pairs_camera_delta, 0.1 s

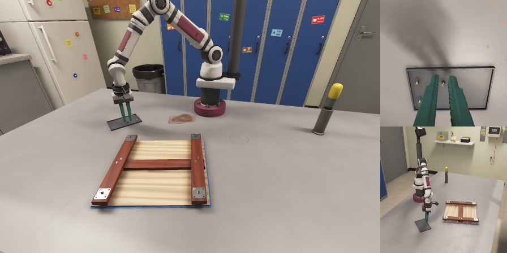R -297 -37 836, -5 78 62, -89 25 -38, 14. Camera 434, -2 -85 -52

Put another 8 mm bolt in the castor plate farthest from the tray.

position x=-2 y=+0 z=+2 grip=-4
